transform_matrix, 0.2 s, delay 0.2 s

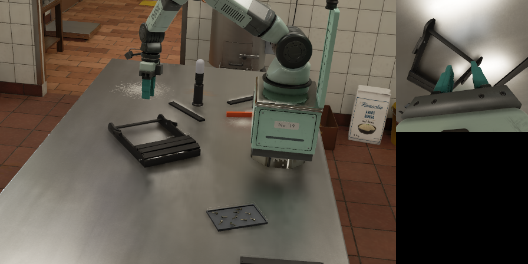R 485 -139 127, 1 14 -99, -12 -98 -14, 42. Camera 143 1740 874, 7 -90 -42, -99 -11 6
matrix: 0.993 -0.119 0.015 0.485 -0.120 -0.983 0.139 -0.139 -0.002 -0.140 -0.990 0.127; gripper: 0.042

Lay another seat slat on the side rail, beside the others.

matrix: 0.918 -0.396 0.036 0.466 -0.398 -0.915 0.072 -0.236 0.004 -0.080 -0.997 0.115
